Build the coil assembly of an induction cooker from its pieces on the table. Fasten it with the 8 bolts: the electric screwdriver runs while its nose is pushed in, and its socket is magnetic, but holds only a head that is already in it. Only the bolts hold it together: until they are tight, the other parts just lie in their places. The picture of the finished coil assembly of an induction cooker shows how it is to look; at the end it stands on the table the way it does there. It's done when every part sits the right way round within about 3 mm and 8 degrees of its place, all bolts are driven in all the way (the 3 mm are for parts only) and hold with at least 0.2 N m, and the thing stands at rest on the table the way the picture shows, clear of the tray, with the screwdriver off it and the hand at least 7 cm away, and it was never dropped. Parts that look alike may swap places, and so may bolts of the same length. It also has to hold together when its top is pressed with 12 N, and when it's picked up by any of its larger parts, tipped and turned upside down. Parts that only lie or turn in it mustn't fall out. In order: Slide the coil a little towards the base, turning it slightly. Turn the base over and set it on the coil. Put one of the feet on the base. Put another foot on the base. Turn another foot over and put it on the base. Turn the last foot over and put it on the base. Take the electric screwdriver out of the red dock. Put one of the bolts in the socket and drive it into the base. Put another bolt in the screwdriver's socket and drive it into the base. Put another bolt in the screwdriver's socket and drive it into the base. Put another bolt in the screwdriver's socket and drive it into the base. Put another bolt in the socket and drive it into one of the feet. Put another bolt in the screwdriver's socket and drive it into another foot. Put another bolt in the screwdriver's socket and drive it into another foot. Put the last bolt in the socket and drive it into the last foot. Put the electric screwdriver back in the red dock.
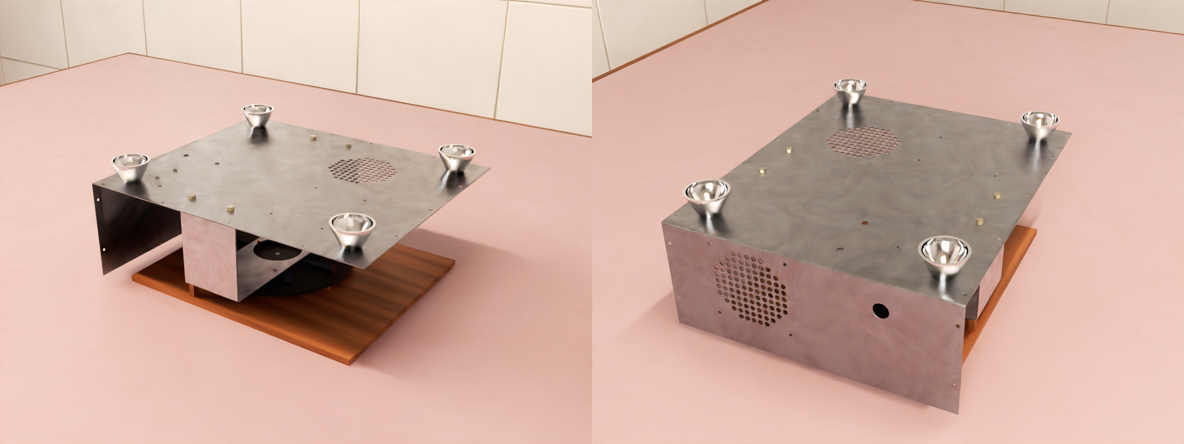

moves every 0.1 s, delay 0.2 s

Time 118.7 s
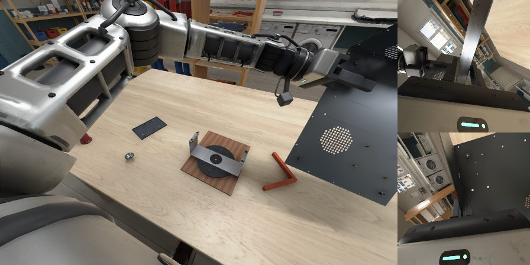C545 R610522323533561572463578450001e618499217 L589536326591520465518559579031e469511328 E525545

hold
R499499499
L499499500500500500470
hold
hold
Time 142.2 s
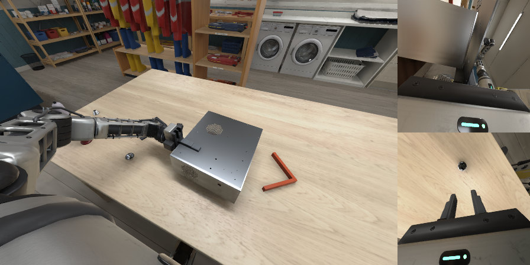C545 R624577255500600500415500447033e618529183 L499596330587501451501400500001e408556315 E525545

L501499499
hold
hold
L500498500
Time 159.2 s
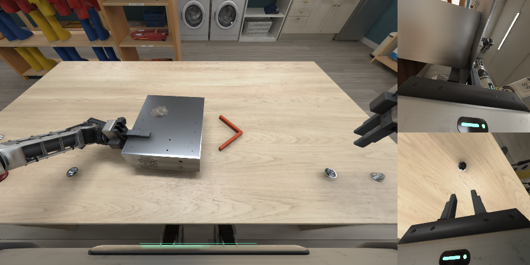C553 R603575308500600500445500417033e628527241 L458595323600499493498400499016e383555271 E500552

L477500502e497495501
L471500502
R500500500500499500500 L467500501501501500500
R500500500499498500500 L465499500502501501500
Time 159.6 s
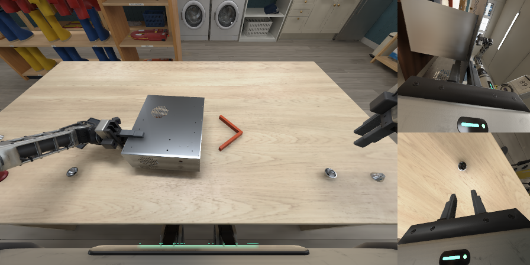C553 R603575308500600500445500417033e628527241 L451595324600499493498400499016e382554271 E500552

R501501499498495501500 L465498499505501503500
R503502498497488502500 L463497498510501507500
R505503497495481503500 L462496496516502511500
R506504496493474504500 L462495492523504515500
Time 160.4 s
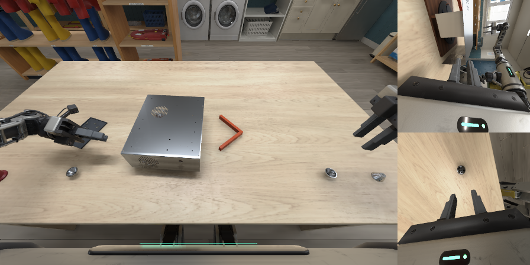C553 R606577306496599488483488402048e628526244 L420592321596525491520409464027e374543263 E500552

R505513496493466511500 L474501484526516520500
R504515495493466513500 L475503483525518520500
R505517495493467514500 L475505483524519521500
R505521496493467515500 L476507484522521521500
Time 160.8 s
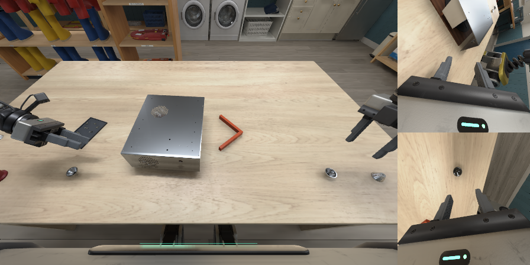C553 R608582304492596473535477409053e627524249 L407592314581558491533442425054e370534252 E500552

R505526496494468516500e495496520 L477511485519523520500
R504531496495470516500 L478517486517523520500
R504535496496473515500 L481523488514522519500
R503538497496478513500 L485528491511519515500
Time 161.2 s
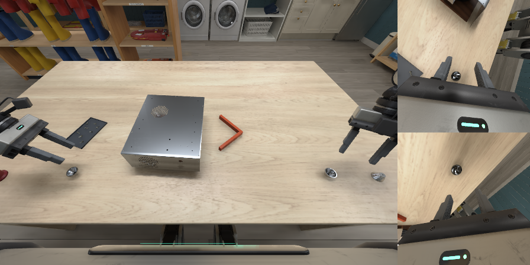C553 R610591302488590457578482441053e626523256 L397595307556582493517480403054e368527242 E500552

R503536498497484510500 L489530494507514511500
R502530498499490506500e495515512 L493527495504508507500
R501523499500495503500 L498521497502504503500
R500514500 L499513498e500502504
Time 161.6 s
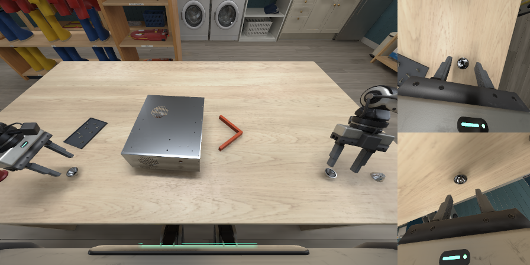C553 R612607301487584447596497471053e623526267 L390607302534594496492499400054e368526239 E500552

R499506501e499503502 L499507500
R500503500 Le500499502
Re501503498
L500500500e500498501
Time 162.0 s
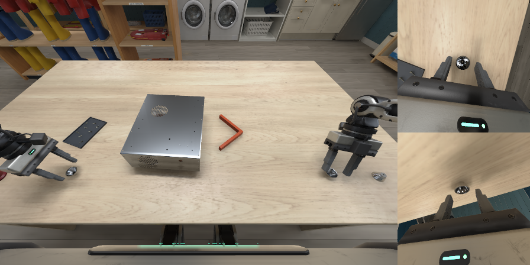C553 R612613301487583447597500475053e621528269 L389612302531595496488500401054e368527240 E500552

hold
hold
hold
hold
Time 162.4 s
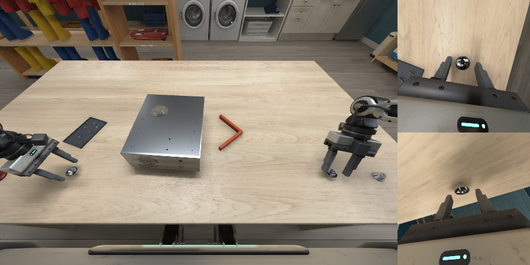C553 R612613300487584447597499475053e621528269 L389613302532595497488500401054e368527240 E500552

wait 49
R500501500
R499502500 L500502500
R499504501 L500505501500500501500
R499507501 L500508501
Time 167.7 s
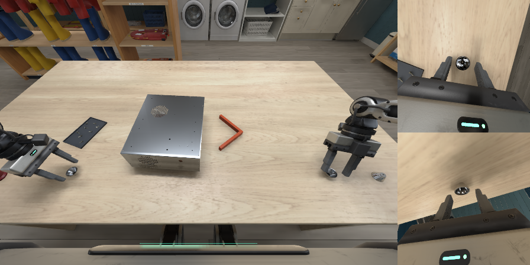C553 R612614300487584447597499475053e621528269 L389613302532595496488500401054e368527240 E500552

R499509500 L500509500
R500507500 L499507500
R500504500 L500504500
hold
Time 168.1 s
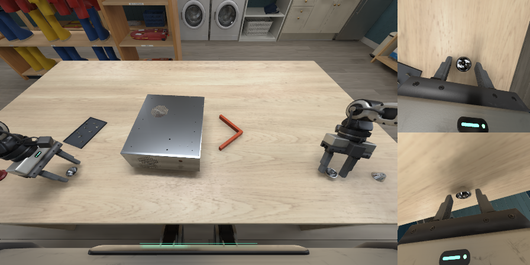C553 R611617300487583447597499475053e621530270 L389617302531595496488500401054e368528241 E500552

L500501500
R500500500500500500478 L500500500500500500478
hold
hold
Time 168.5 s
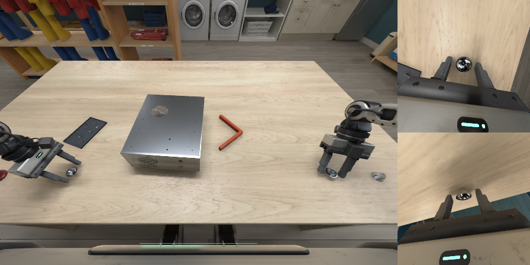C553 R611617301487584447597499475053e620530271 L389618302531595496488500401054e368529242 E500552

hold
hold
L500500500
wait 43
R500499500 L500499500
R501497500 L500497500
R500493500 L501492501
R497486500 L504485502
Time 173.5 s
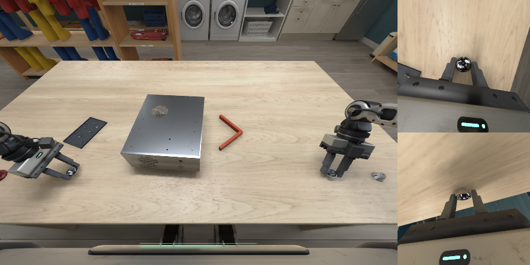C553 R611617301487584447597499475035e620530271 L389617302531595496488500401036e368529242 E500552

R492479501 L508478505
R485475501 L514470509500499500500
R478473501500501501500 L521465513
R470473503 L527465517
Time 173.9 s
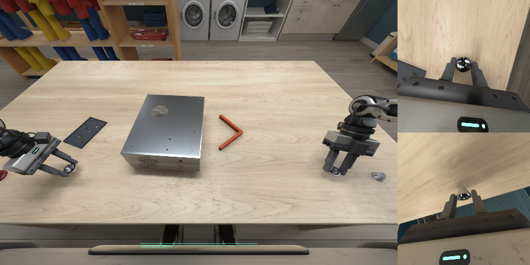C553 R610611301487584447597499475035e622528268 L391611303531595496488500401036e368527240 E500552

R465474503499501500500 L531467520500499499500
R461477503499501500500 L534470523
R458479503 L538473524500499500500e504507529
R457481503500501501500e495495511 L541475525500498500500
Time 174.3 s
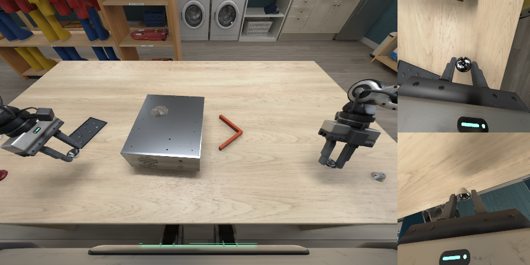C553 R598600302486584447597500474035e622525267 L402596310531595497490500401036e368528243 E500552

R457484503 L542477526e509506537
R457485502500501500500 L542480526500499500500
R456485504500502500500 L541481526500499500500
R454486503 L541484525500498500500
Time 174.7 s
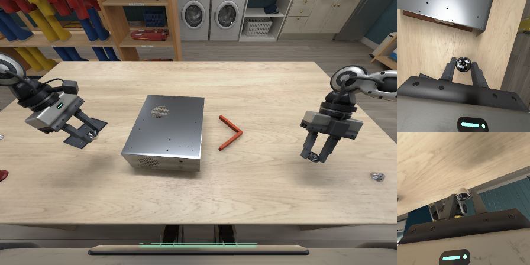C553 R579593303485584447596500473035e620523272 L419586321531595497492500400036e371532257 E500553

R453487504500501501500 L541486525e520501539
R454487504 L541487526500499499500
R454488504500501501500 L542487526500499499500
R452489503 L543489526501498500500
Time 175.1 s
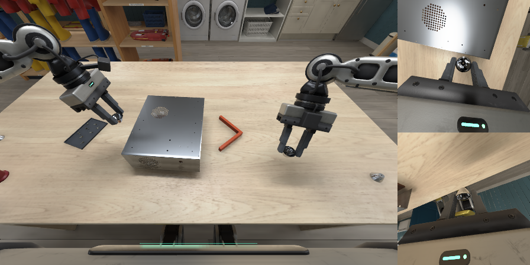C553 R559587304484584448596500471035e614521281 L437579332530595498494500400036e379535275 E500552

R452491503500502500500e473493526 L543491527
R452491504 L543493526500499500500e535496533
R452491505500501501500 L542495526500499500500
R453493504500501501500 L543497527501498500500
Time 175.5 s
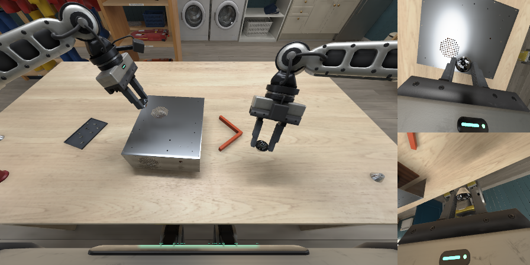C553 R538582306484584448595500470035e604518293 L456574344531595498496500400036e392534292 E500552

R453495503 L543501527
R452497504500501501500 L543504528501498499500
R453500504500502501500 L541509528
R457504504 L539514525
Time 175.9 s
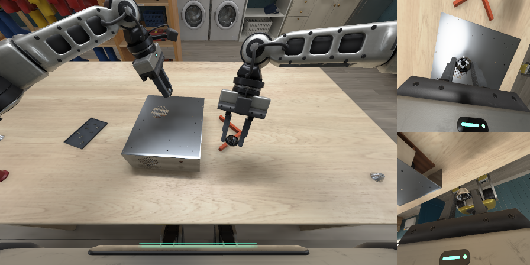C553 R517579307483584448595500468035e589517303 L475573355530595498498499400036e409532304 E500552

R463509504 L535519522501499500500
R472516503 L528525517
R481520502501501500500 L519528511500499500500
R490521501 L510526506
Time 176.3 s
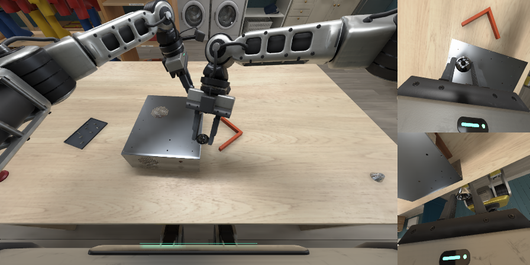C553 R498580309481583448594500467035e573519310 L492578366531595499499499400036e430533311 E500552

R495519500 L504521503
R499514501 L501514501
R500508501 L500508501
hold
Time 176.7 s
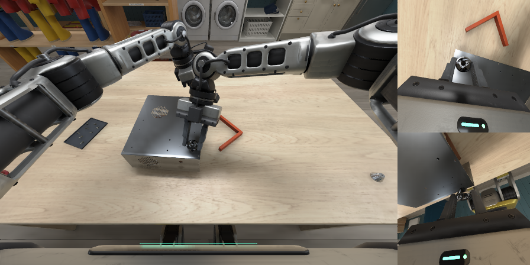C553 R493589309481584449594501466035e568524311 L497589369531595499500499400036e438537311 E500552

hold
hold
R501500500
hold
hold
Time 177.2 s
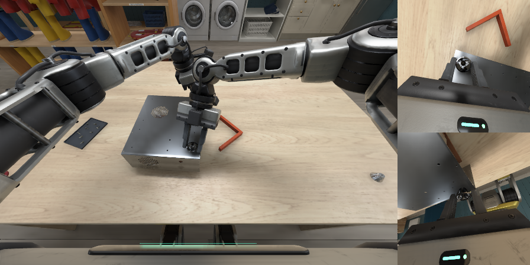C553 R493591310481584449594501466035e567525311 L497591370531595500500499400036e439538311 E500552

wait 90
L500501500
R500501500
R499501499 L500501500
R499502499 L501502500
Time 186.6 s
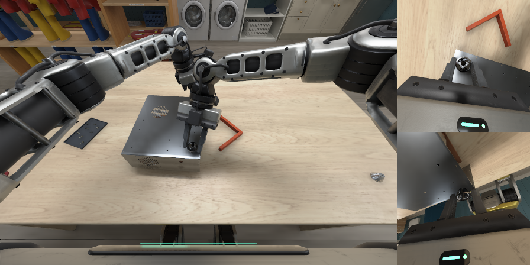C553 R493591310481584449594501466035e567525311 L497591370531595499500499400036e439538311 E500552

R499502499 L501502499
hold
hold
hold
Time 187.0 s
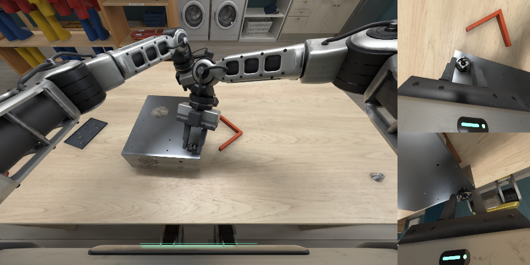C553 R493592309481584449594501466035e567526311 L498592370531595499500499400036e439539311 E500552

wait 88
E499500
E483495
E456487
E427478
E412474
E420476
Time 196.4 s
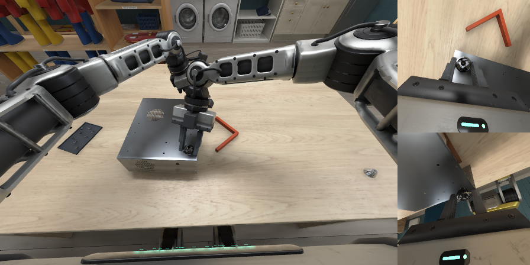C552 R488592309484584448596501472035e562526315 L489592369531595501507499400036e434539307 E496551

E447484
hold
hold
hold
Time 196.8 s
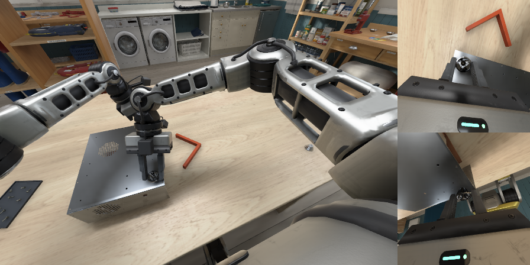C546 R464594299503584445600501506035e532527331 L445594357529595512539499408036e414540280 E477546

hold
hold
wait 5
R500500500500500500514 L500500500500500500514
R500500500500500500512 L500500500500500500512
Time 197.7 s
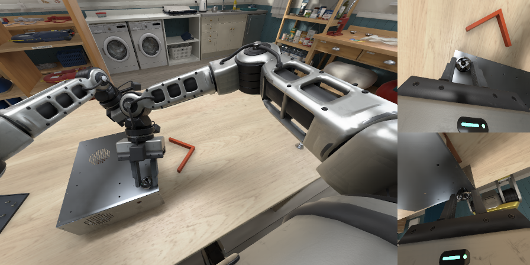C545 R462594298504584445600501509035e529528332 L441594355528595513542499409036e412541277 E475545

hold
hold
hold
R500496500 L500497500
R500491500 L500492500
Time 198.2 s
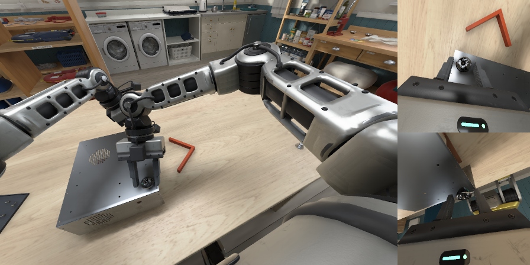C545 R462594298504584445600501509047e529528332 L441594355528595513542499409048e412541277 E475545

R504484501500498501500 L500487500
R509479503501495503500 L500485500
R518475507502491506500 L500486500
R527475510502487508500 L500489500
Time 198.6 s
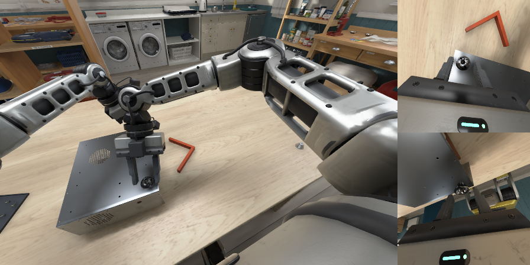C545 R463589298505584446599502511047e530526332 L441590355528595513542499409048e412539277 E475545

R537478514503483510500 L500493500
R544482517504479512500e546488500
R548487519504478512500
R549491519504478511505
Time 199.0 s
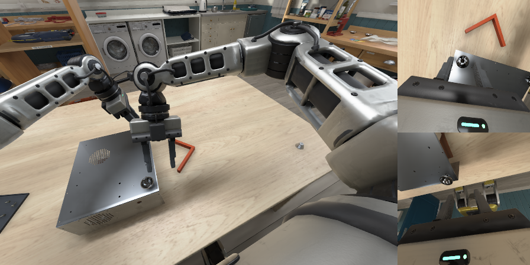C545 R476579304504587451593514533047e543520333 L441586355528595513542499409048e411537277 E475545

R550494519504478511500
R551497520505477511500
R551500520505477510500
R551503519504477509500
